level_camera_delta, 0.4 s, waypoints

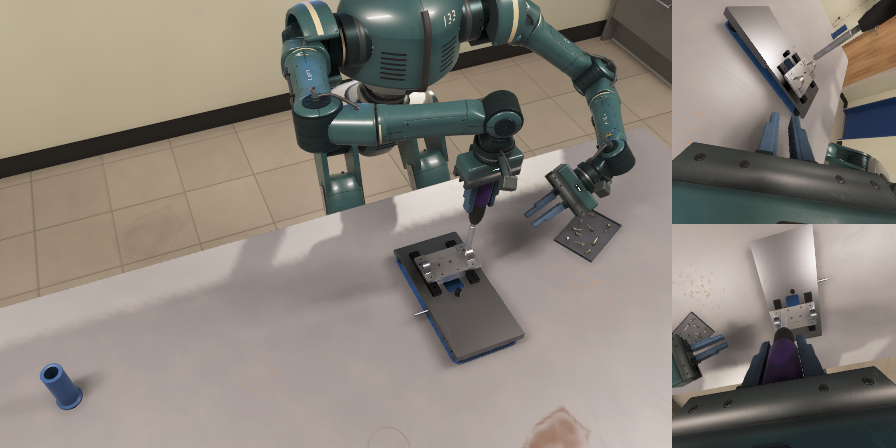R 267 834 791, 0 100 0, -93 0 -36, 35. L 425 979 882, -78 53 -34, -62 -53 58, 15. Base. Camera 1091, 0 75 66, 100 0 0

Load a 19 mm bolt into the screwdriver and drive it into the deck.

R492527490500500500465 L553523510565449476497 B500500500
